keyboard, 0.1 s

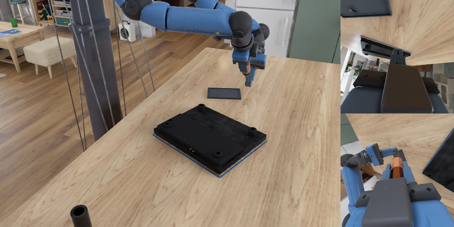R 256 415 1000, 27 79 55, -33 61 -72, 31. L 303 541 1101, -28 75 -60, 91 0 -42, 2. Base. Camera 638, -2 52 85, 100 4 0

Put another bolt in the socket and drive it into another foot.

R> x31 L> z15
